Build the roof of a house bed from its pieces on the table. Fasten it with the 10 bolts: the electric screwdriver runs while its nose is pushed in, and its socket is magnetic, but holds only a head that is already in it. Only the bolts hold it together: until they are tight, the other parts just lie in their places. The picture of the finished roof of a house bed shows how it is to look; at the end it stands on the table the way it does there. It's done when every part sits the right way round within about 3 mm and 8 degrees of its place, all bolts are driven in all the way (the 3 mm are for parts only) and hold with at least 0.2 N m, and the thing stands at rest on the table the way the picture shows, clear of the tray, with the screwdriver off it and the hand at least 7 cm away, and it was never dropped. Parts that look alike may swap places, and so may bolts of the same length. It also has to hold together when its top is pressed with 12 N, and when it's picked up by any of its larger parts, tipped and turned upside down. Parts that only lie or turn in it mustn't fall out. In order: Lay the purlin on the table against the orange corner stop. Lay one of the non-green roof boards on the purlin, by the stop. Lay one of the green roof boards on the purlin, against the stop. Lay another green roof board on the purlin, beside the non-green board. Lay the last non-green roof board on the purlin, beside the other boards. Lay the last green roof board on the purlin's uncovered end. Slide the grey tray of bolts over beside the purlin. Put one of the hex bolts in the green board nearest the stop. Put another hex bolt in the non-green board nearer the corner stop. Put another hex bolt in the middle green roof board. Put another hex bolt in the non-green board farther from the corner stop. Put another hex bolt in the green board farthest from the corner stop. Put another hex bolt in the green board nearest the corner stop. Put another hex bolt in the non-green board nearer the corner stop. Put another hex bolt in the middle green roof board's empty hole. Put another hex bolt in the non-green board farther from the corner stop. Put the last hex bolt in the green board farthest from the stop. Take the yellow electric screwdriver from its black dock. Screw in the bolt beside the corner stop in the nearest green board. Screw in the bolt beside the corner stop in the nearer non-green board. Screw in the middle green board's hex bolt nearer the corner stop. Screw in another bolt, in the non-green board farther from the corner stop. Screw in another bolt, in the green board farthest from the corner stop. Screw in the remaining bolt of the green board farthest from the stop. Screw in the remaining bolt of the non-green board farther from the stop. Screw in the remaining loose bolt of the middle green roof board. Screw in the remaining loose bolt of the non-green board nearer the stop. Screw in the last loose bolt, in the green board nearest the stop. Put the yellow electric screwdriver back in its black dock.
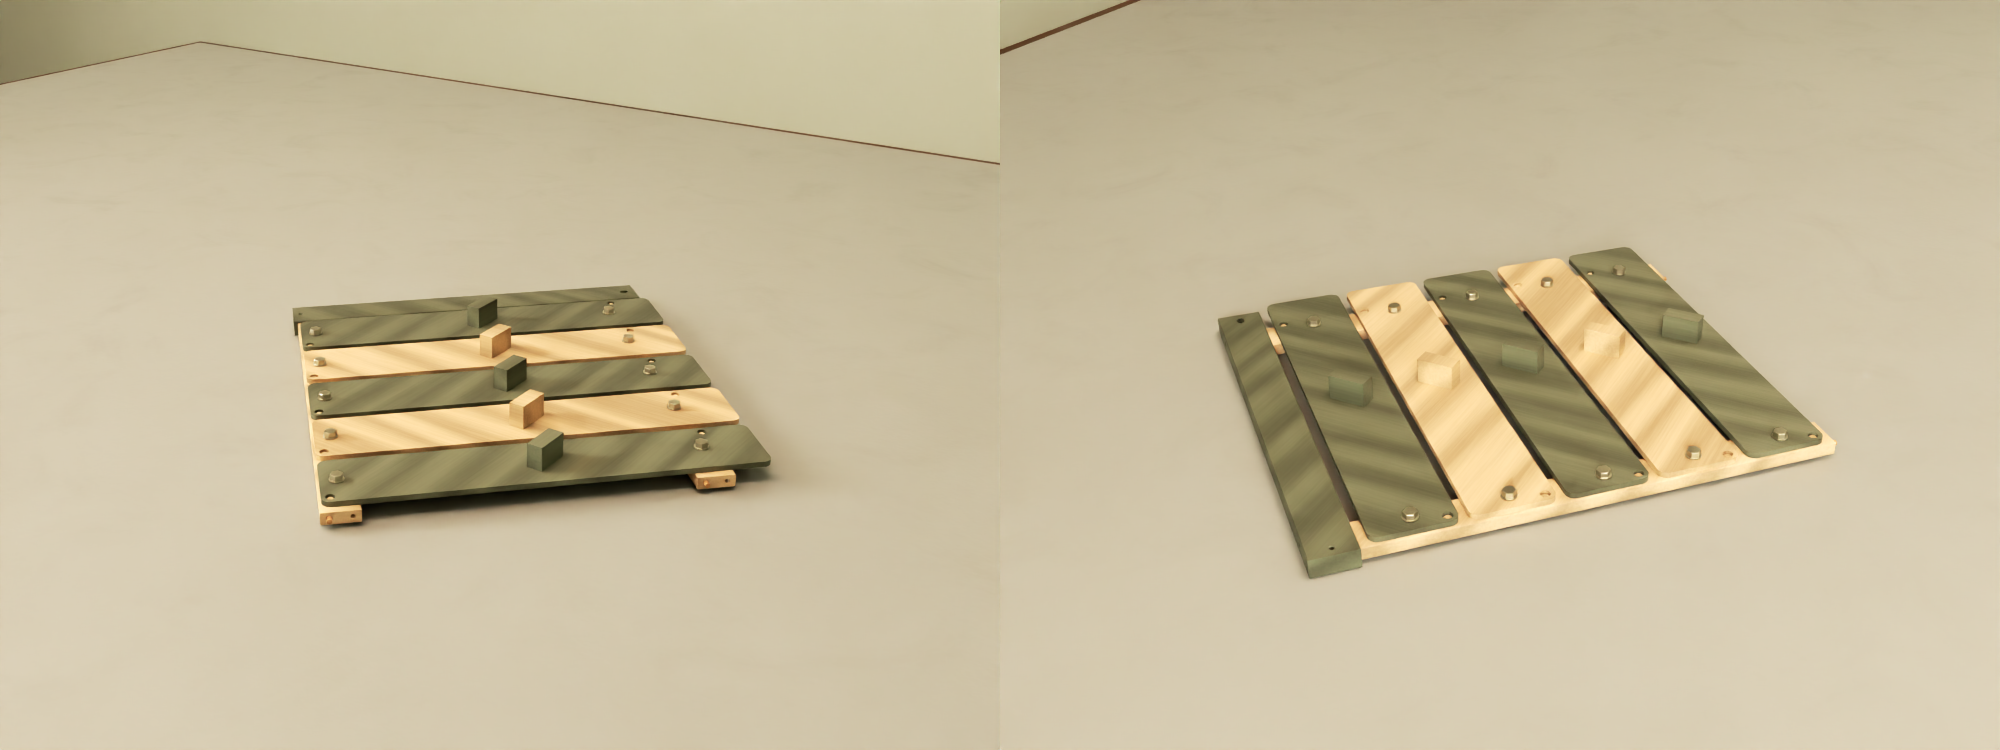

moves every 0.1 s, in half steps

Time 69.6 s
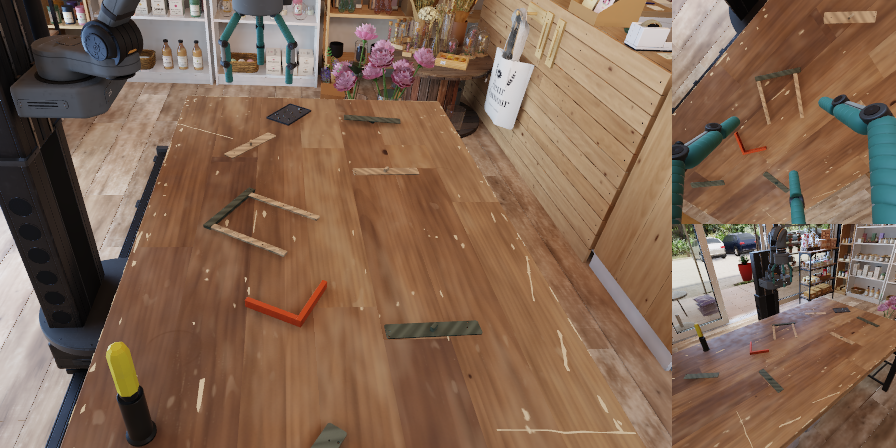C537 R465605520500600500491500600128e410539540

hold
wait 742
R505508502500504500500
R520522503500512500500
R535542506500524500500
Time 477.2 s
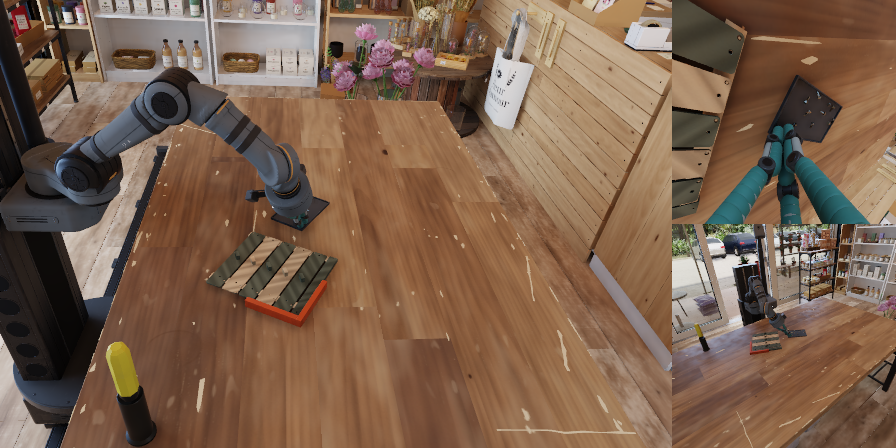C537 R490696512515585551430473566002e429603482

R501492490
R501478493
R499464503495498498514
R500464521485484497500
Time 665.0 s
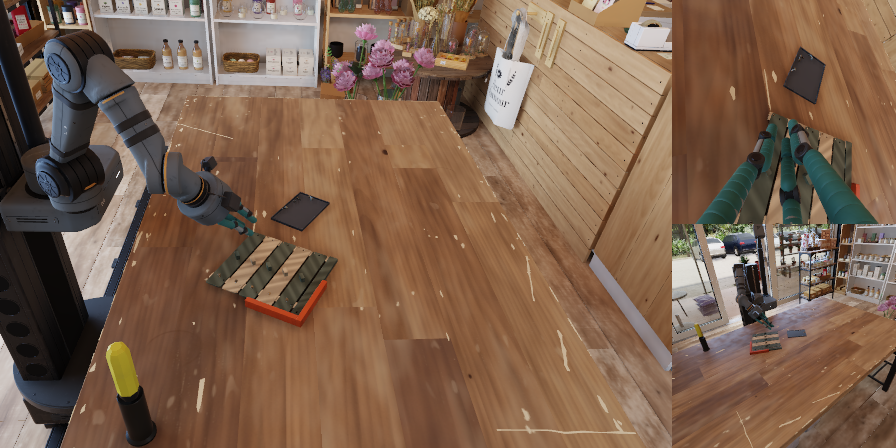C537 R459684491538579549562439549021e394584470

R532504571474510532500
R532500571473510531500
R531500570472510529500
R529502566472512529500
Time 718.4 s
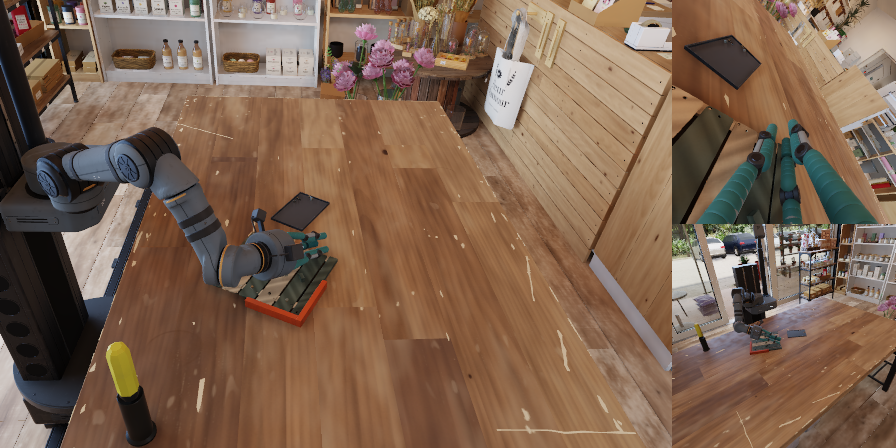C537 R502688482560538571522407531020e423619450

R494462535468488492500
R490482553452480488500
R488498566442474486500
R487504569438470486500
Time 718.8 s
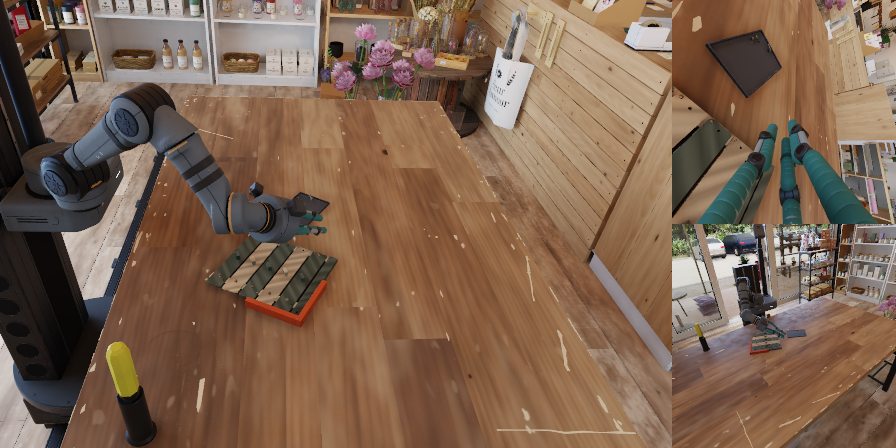C537 R499684494554557562506424565020e420604463

R486506567440464490500
R487506564441462492500
R490506565442460493500
R489506568446458498500
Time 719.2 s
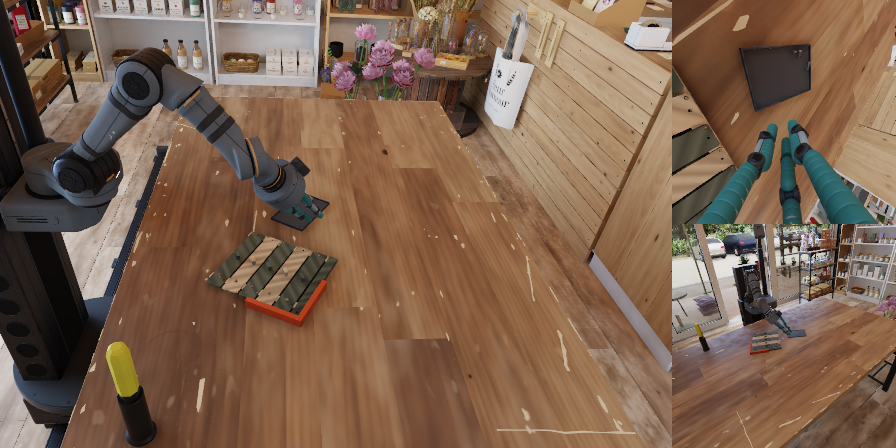C537 R497685509542579545478461589020e418594481

R489504568447456499500
R485502565448454501500
R485502563450450505500
R486506562452448508500
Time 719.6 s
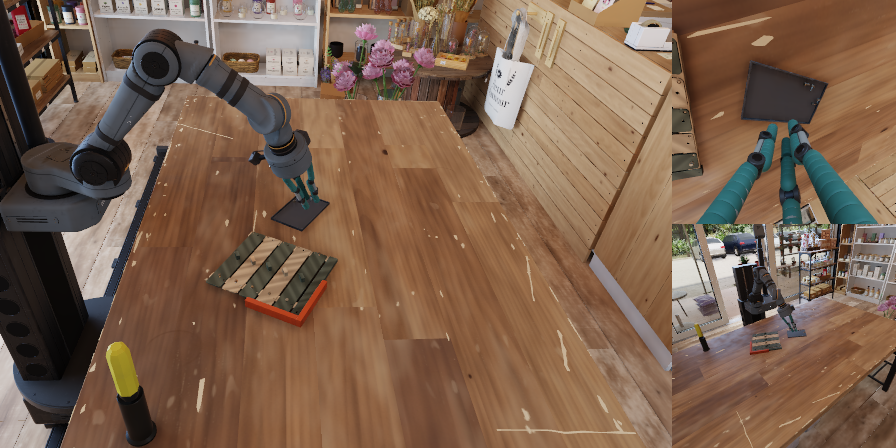C537 R494686523528593525444494583020e420591499

R488508561454448512500
R489504563456448515500
R489506559461452517500
R488514550467460516500
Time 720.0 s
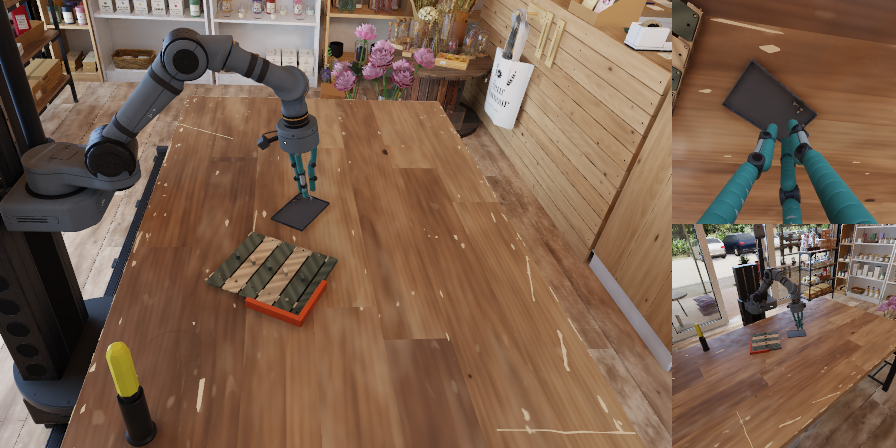C537 R491687537513599503417509555020e427595518

R490520535477470513500
R494524522489482508500
R496522509496492505500
R496514502498498501500
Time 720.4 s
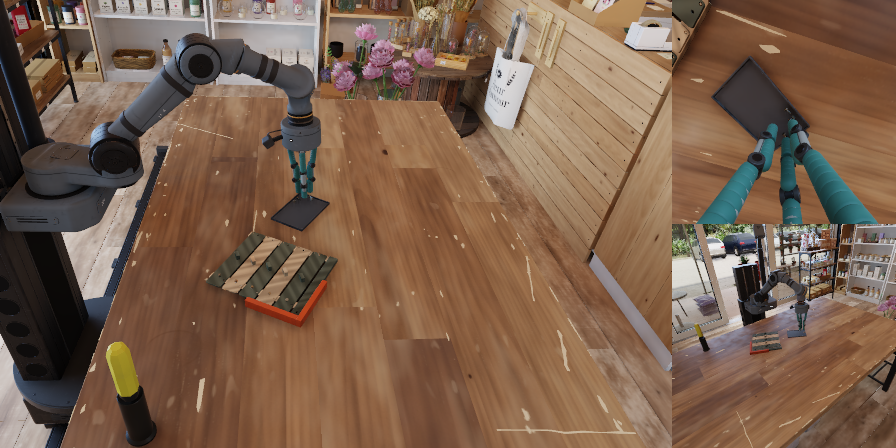C537 R490691541507600496410508544020e431600526

R498508501
R500506500
hold
R502504499
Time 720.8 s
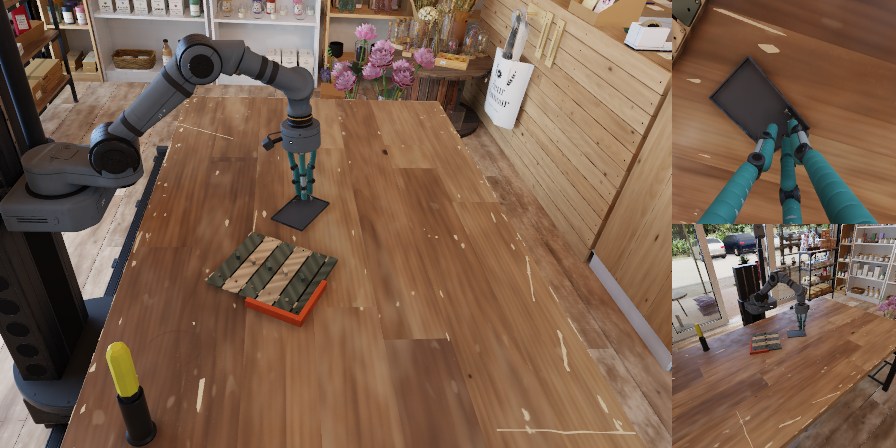C537 R490692541508600496411509544020e431600526

hold
hold
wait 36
R498502501
R498508501
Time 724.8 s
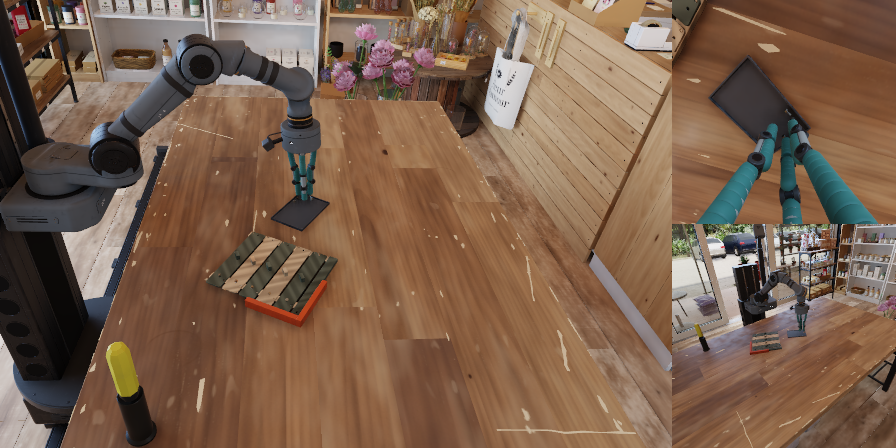C537 R490693541508600496411509544020e432601526

R499510503500498500500
R500510500
R502508499
R502506499
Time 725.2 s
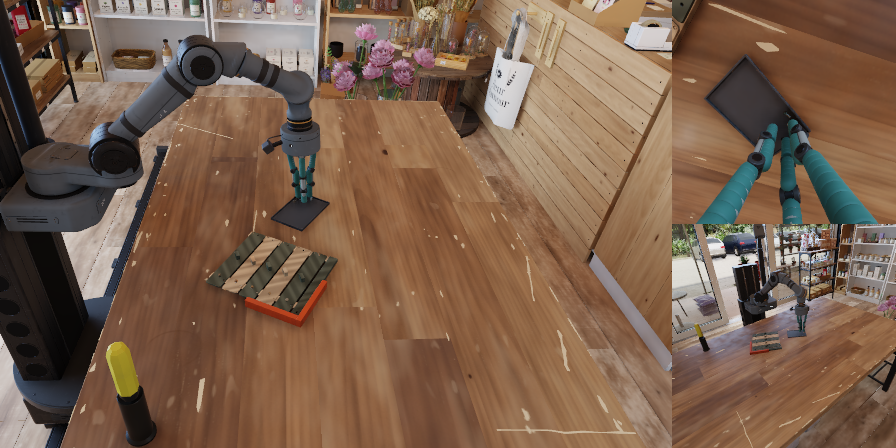C537 R490695541508600496410509543020e432601526

R500506500
hold
R500504496
R506504490
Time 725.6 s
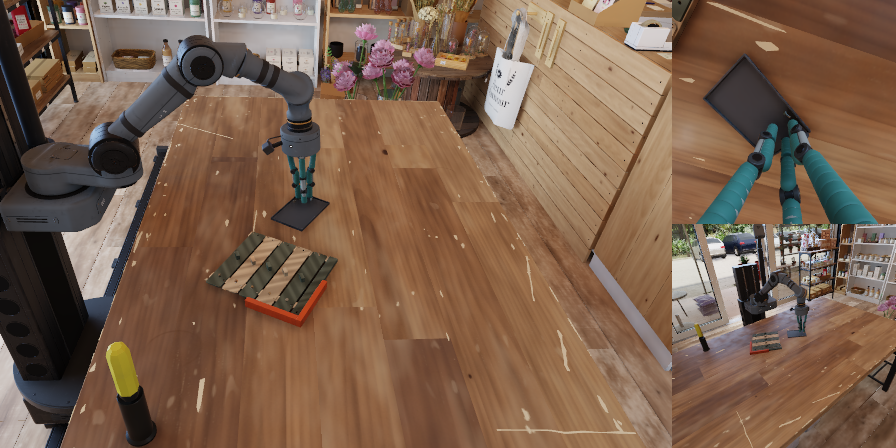C537 R490695541508600496410509543020e432601526

R508504486
R510504485
R510504485
R509504484
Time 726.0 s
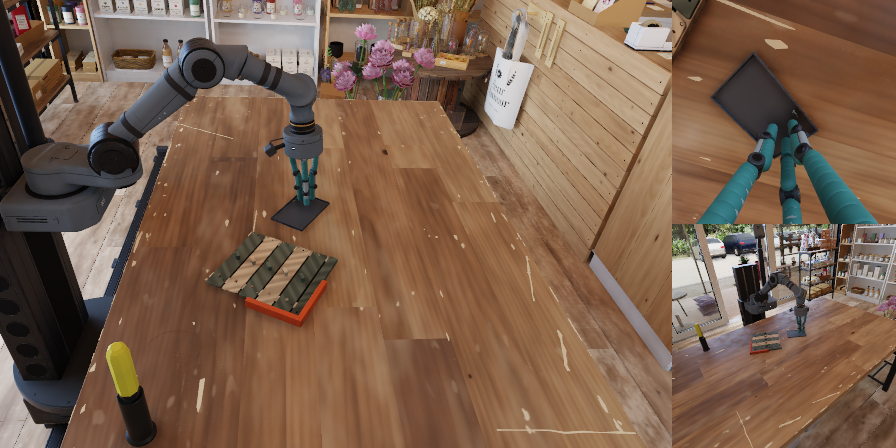C537 R492695538507600496410508543020e433602525

R511504483
R512504484
R512504484
R513504482
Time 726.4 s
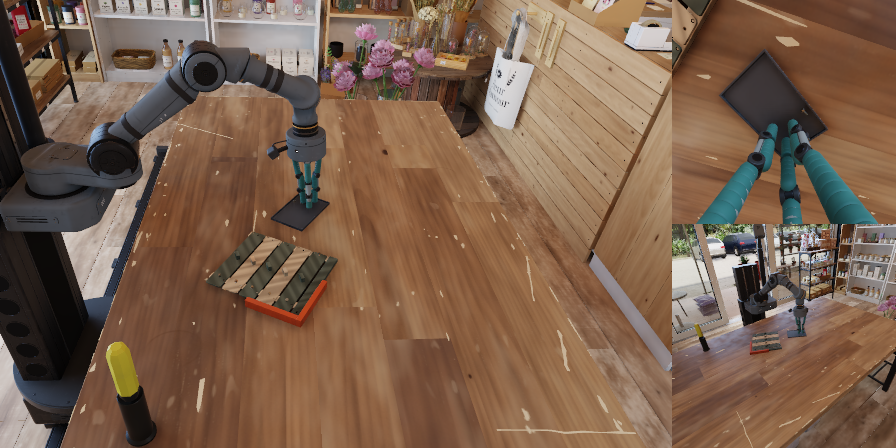C537 R494695535507600496410508543020e435603523

R513506482
R512506484
R509504488
R504504491
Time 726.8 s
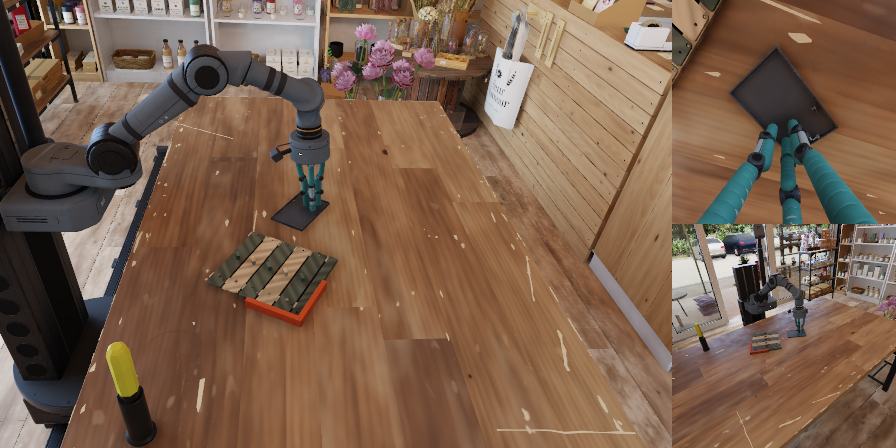C537 R496695532507600496410508543020e436605522

R502500495
R502494499
R503488501
R501484502
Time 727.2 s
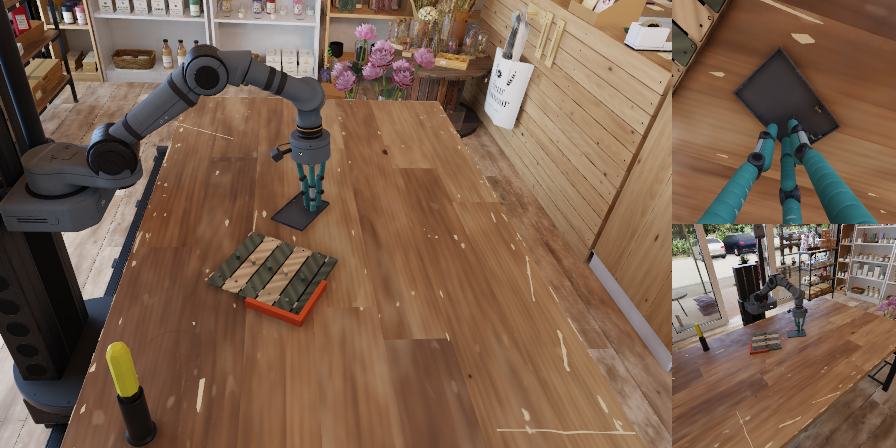C537 R497694531507600496410508543020e436604521

R501484502
R502486499
R502492499
hold
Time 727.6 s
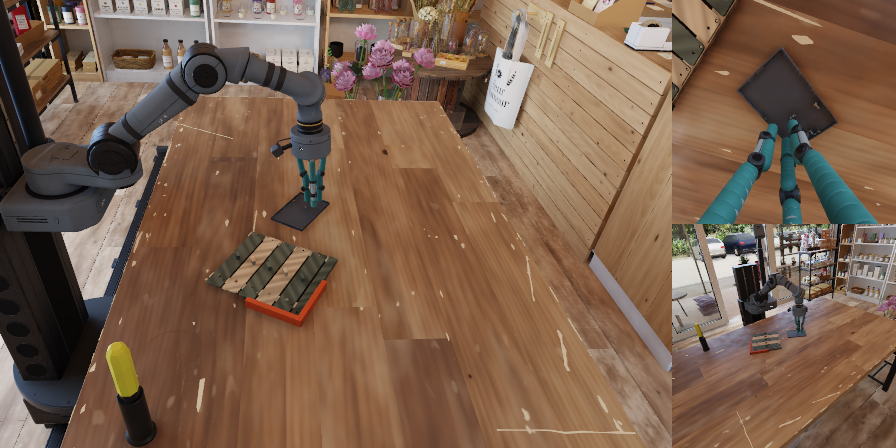C537 R497691531508600496410509543020e435603521

R500500500
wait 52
R496500502501500502495
R486502503503498505500
R476504506504496507500
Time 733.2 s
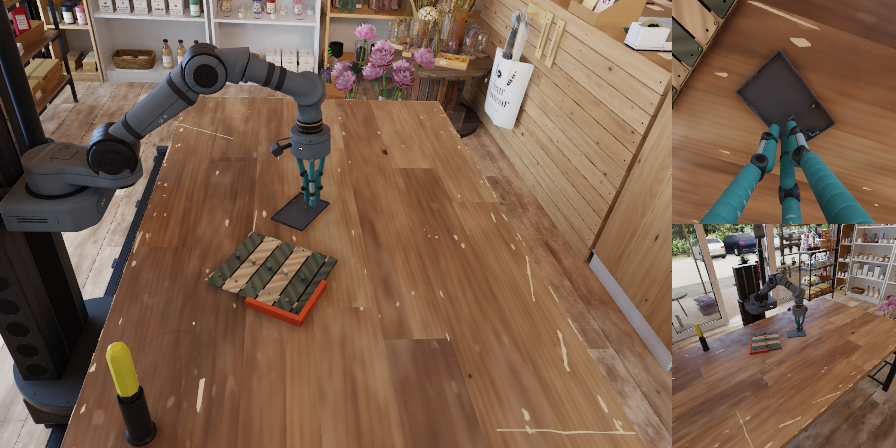C537 R495691532506600497410507543016e435603521

R474504507504496507500
R477502508504496507500
R485502506501498506500
R490502503500498504500
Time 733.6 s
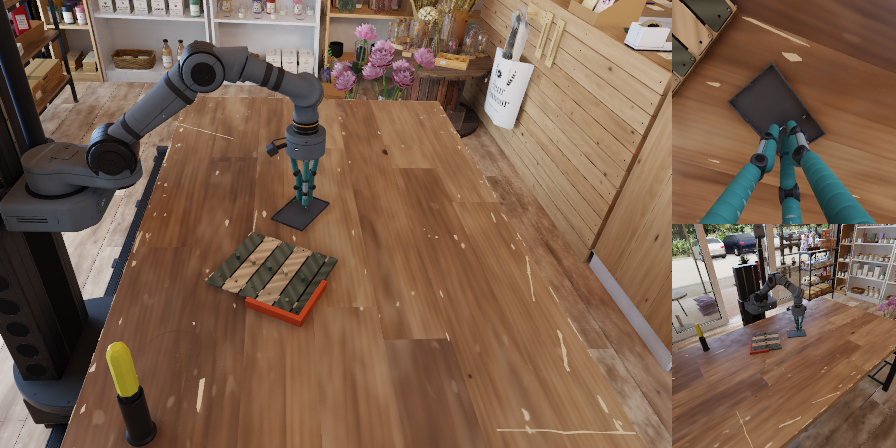C537 R491692533501600499409501541015e435603521

R495502503502498504500
R496502502
R496502502
R496502502
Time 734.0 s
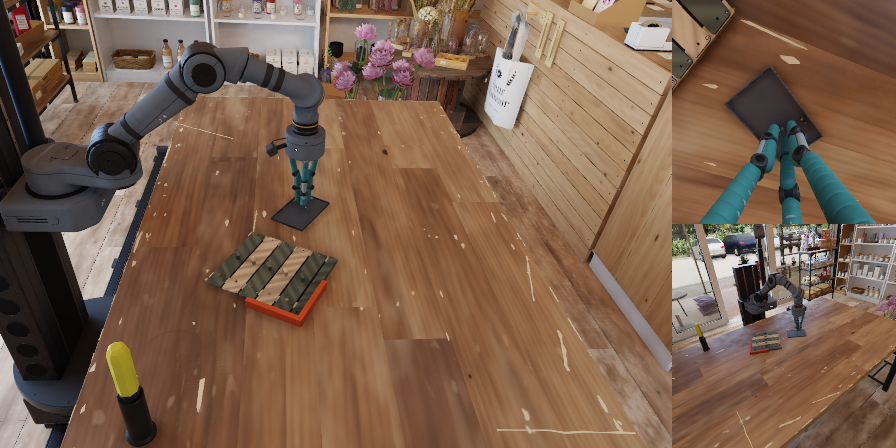C537 R490692534500600500408500540015e435603521

hold
R500502500
hold
hold
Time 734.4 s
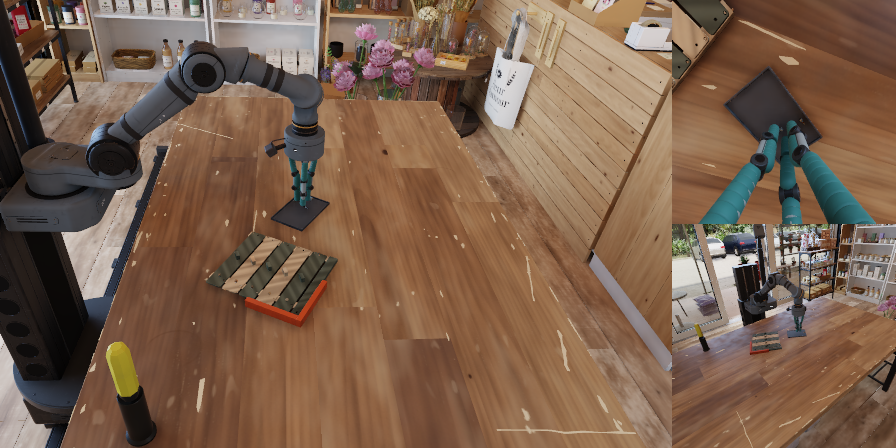C537 R489693534500600500408500540015e435603521

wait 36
R500504500
R500514500
R500520500500502500500
R500518500
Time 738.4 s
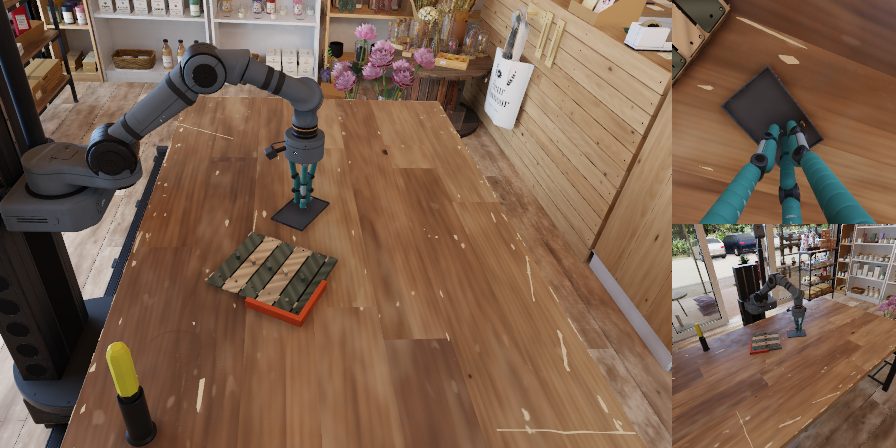C537 R490695534500600500408500540016e435603521

R500512500
R500506500
R502504499
hold
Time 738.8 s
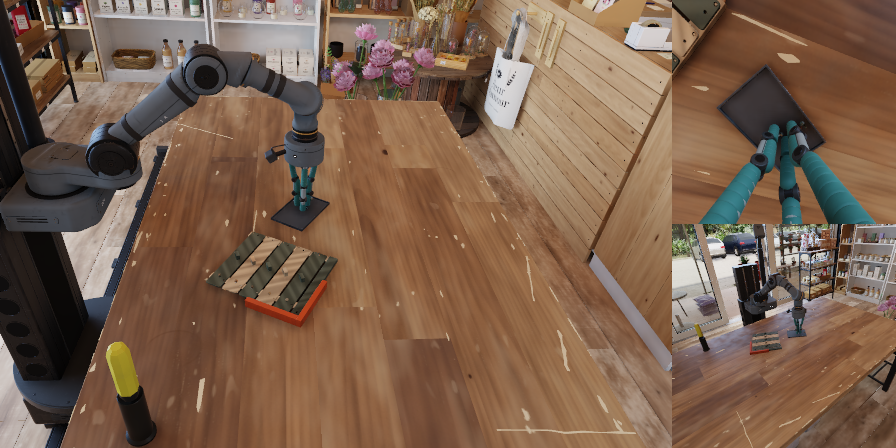C537 R490697534500600500409500541015e436604521

R502502499
hold
R501502502
hold
R501502502500500500492
hold
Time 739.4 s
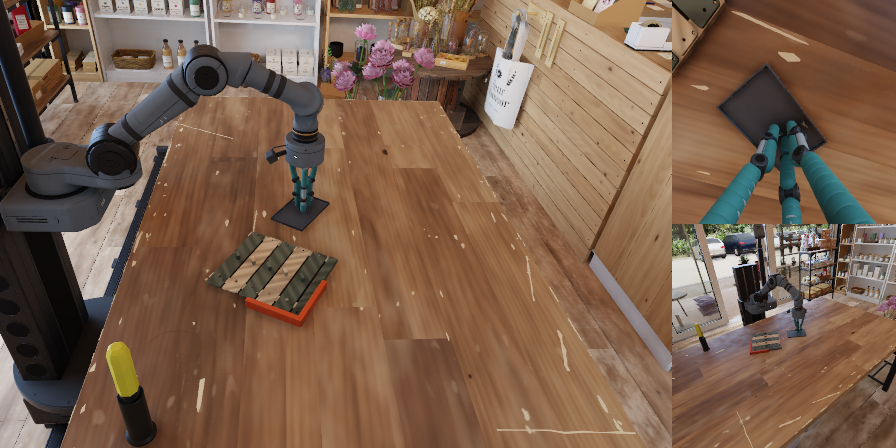C537 R490697534500600500409500541015e436604521

hold
hold
hold
R499500498
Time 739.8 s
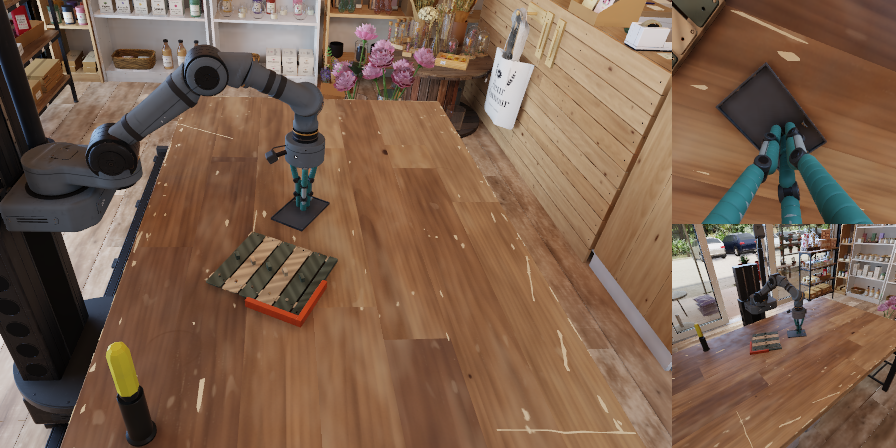C537 R490698534500600500409500541009e436604521

hold
R500498500
R501496502
R503492501
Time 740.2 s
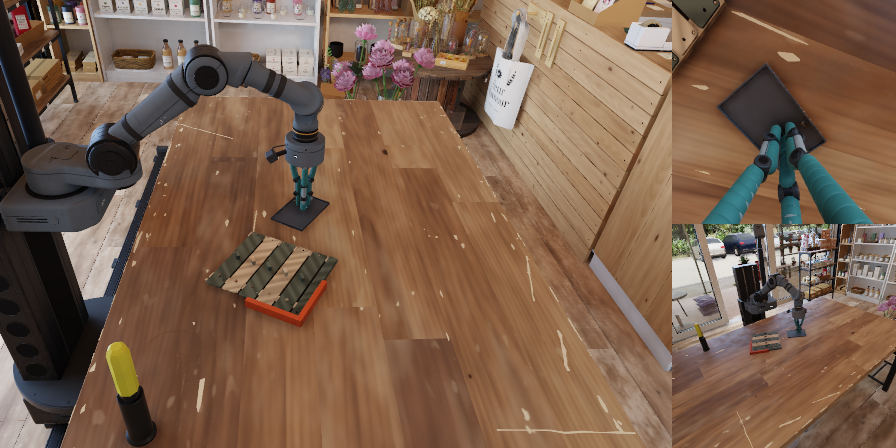C537 R490697534500600500409500541009e436604521

R502490499
R500488500
R498486501
R500486500
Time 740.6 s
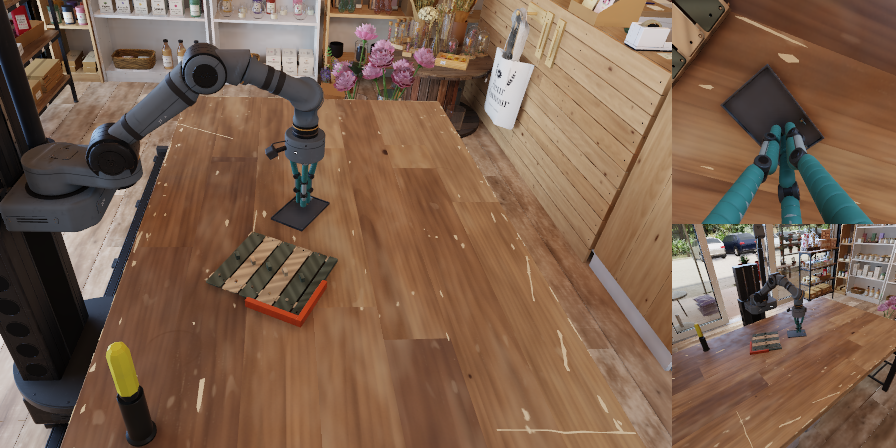C537 R490694534500600500409500541009e435603521

R502488499
R499492498
hold
R498500501
hold
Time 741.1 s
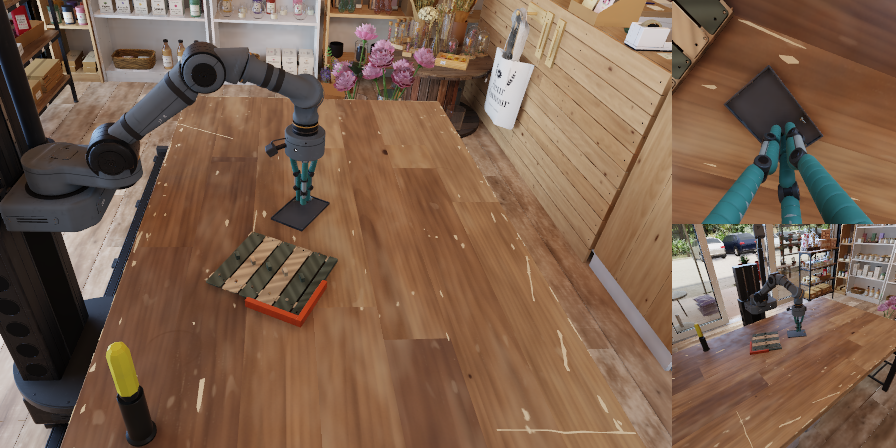C537 R490693534500600500409500541009e435603521

hold
hold
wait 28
R499494498500498500500
R500480496497494499500
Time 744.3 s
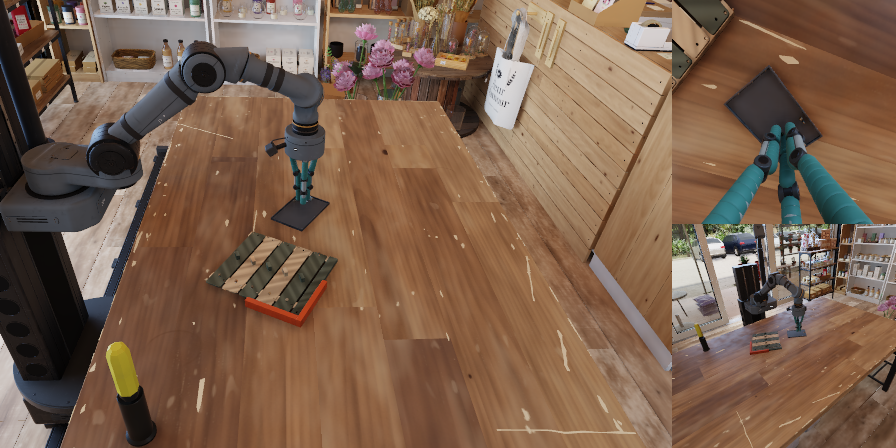C537 R490692533500600500408500539009e435603521

R500470488492486498500
R501474477482466496500
R501484465472450495500
R503492460467442498500
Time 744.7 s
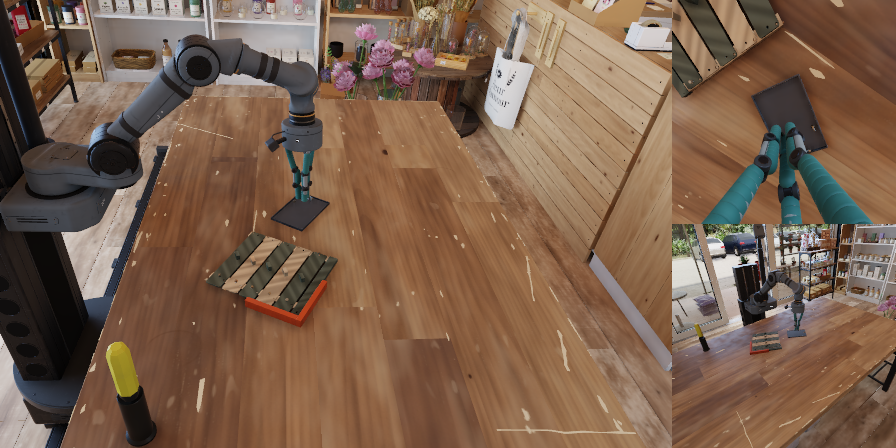C537 R490687528505599485401507511009e432600523

R503496460464440501500
R504500457460440506500
R504500457458440507500
R502498458458442511500
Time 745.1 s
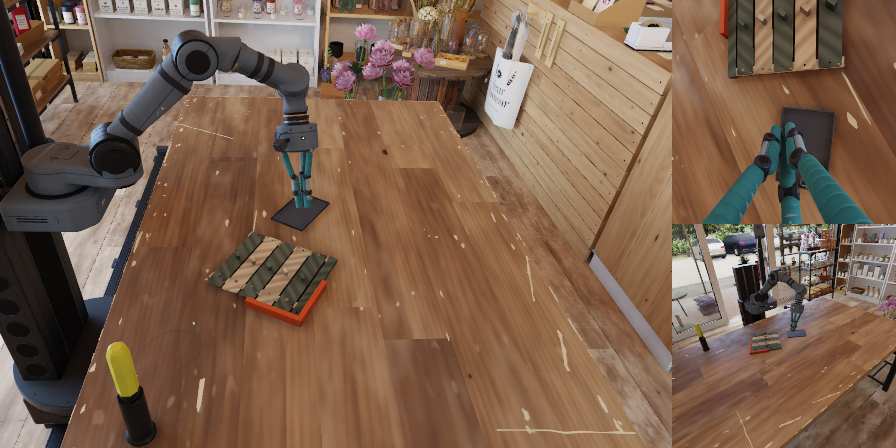C537 R491687518514591461407499464009e429599527

R500496459458444514500
R500498459456446520500
R501498461453448523500
R500498459453452526500
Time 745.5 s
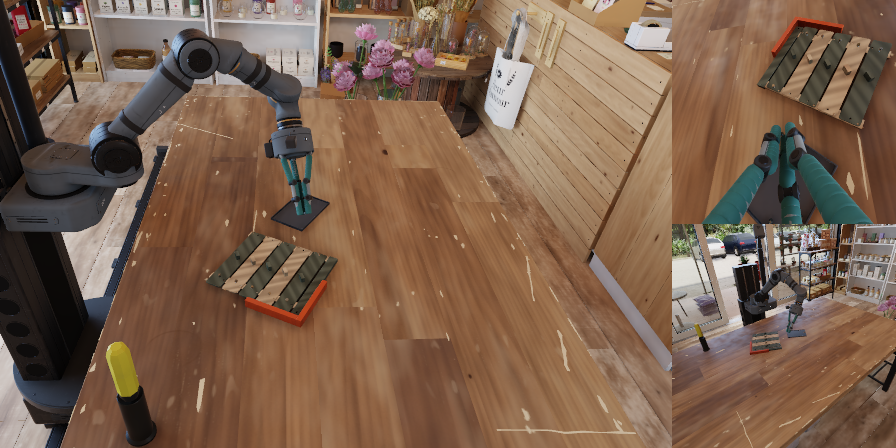C537 R491686509522577440431468435009e429599531

R500496459452454529500
R502496458451456531500
R503496460449460532500
R505496459449464535500
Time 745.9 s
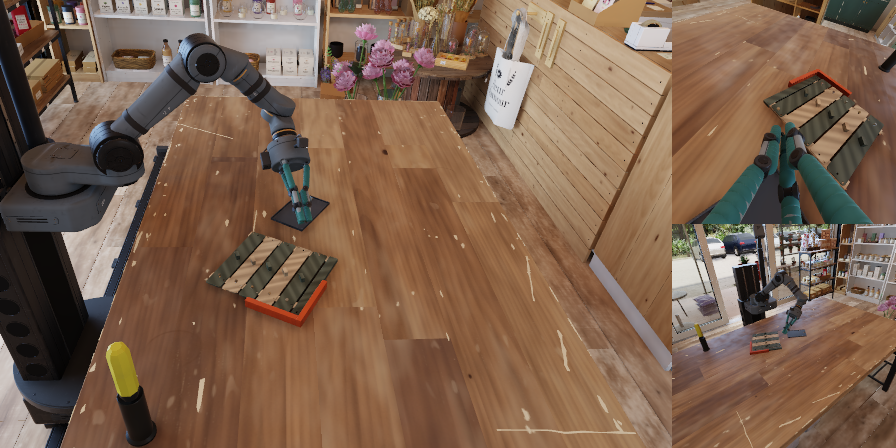C537 R492685500528557423465431437009e431603536

R504494457449468537500
R502496458449470540500
R500502459451474540500
R500516466457482535500
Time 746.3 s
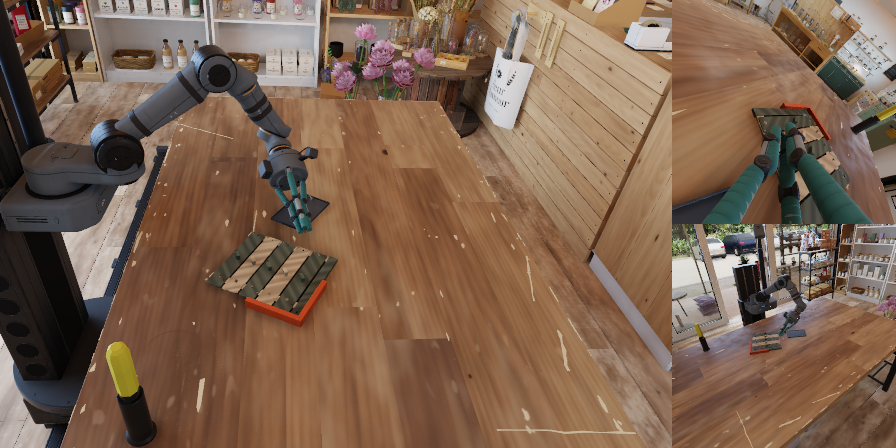C537 R492685490532535412502407464009e436610540

R500526475466488525500
R499532487481494515500
R499530494492498507500
R498522496
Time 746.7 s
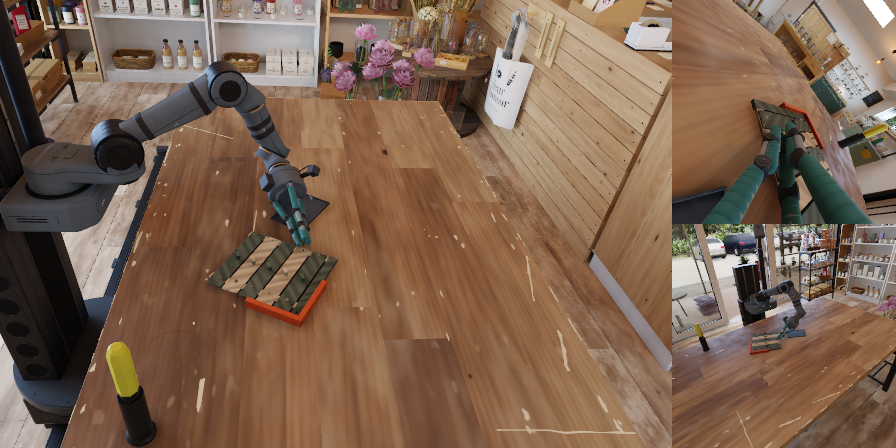C537 R492691488533526409513404477009e441620542

R500514500
R500508500
R500504500
R500504500
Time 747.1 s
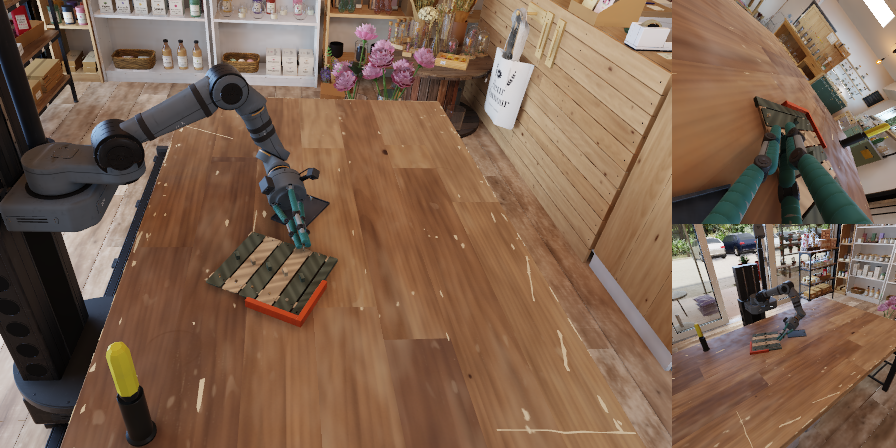C537 R492693487533527409513404476009e442622542

hold
R500502500
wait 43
R500502500
R501506502
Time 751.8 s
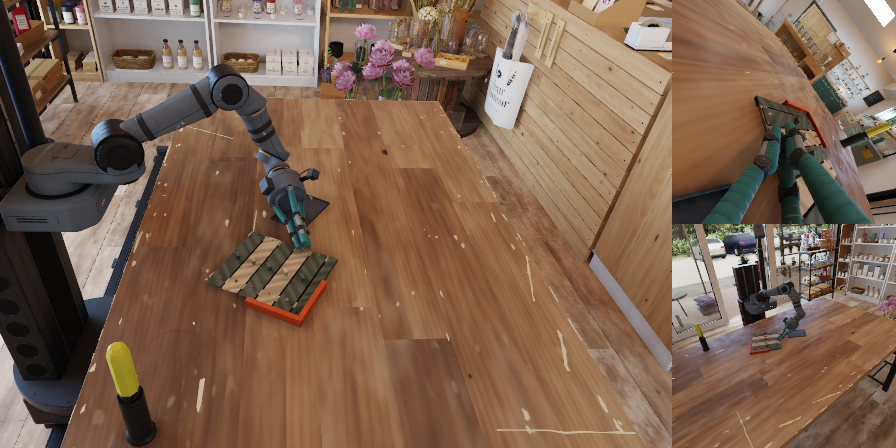C537 R492693487533527409513404476009e442622542

hold
R500504500
hold
R500504500
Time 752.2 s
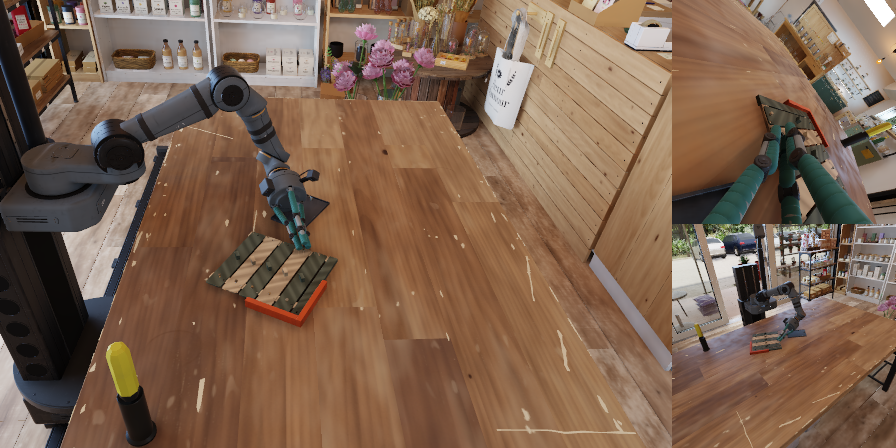C537 R492694488533527409512404476009e443623543

hold
R500500500
hold
hold
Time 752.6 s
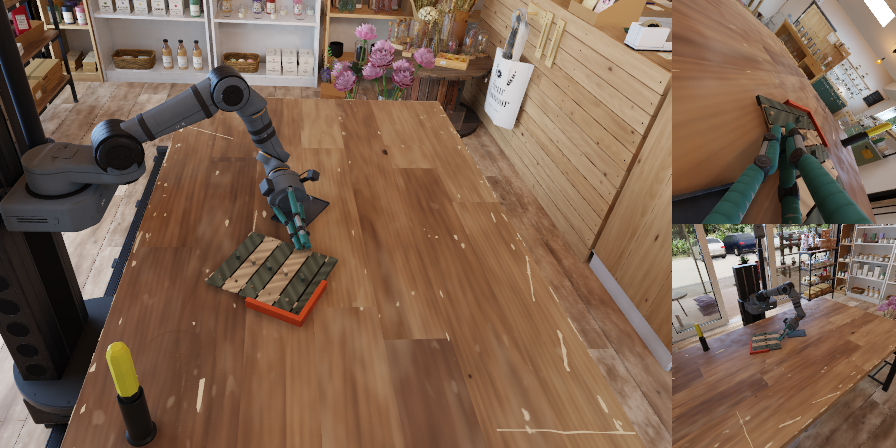C537 R492694488533527409512404476009e443623543

hold
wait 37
R499498498
hold
hold
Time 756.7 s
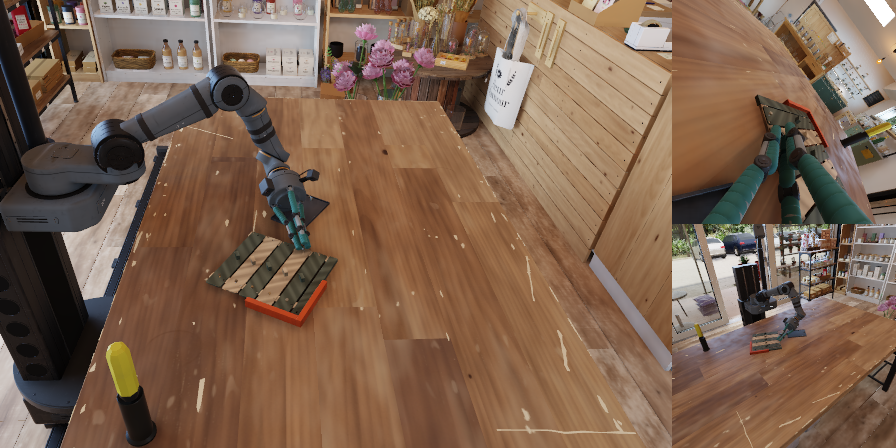C537 R492694487533527409512404476009e442623542

hold
R500502500
hold
R499502498
hold
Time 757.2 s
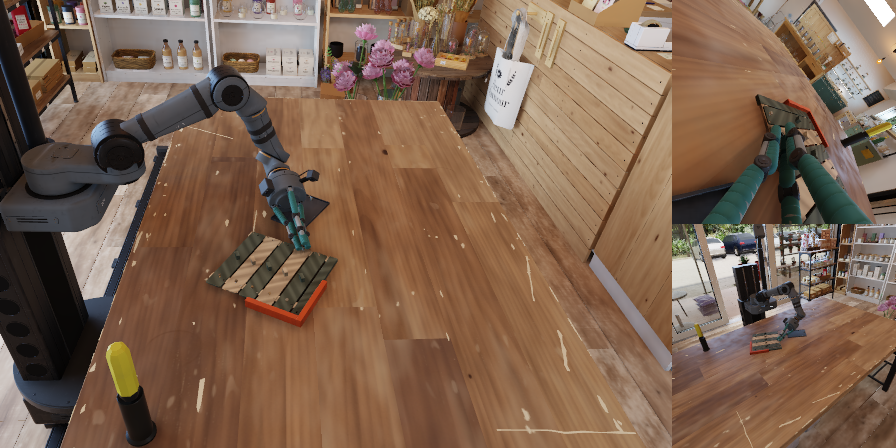C537 R492694487533527409512404476009e443623542

R500502500
hold
hold
hold
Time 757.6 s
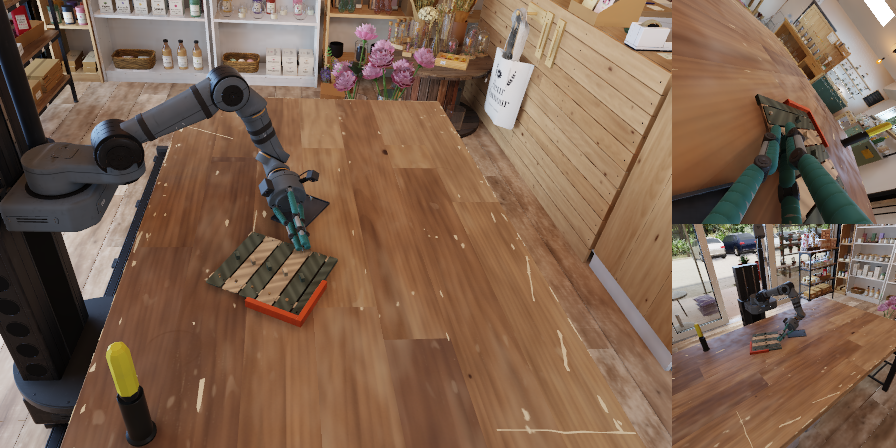C537 R492694487533526409512404476009e443623542

hold
R500502500500500500506
hold
hold
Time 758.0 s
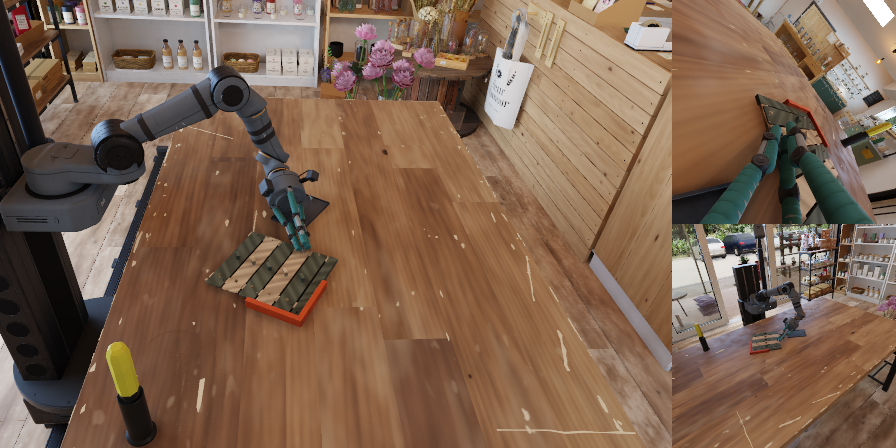C537 R492694487533526409512404477015e443623543

hold
hold
R500500500
hold
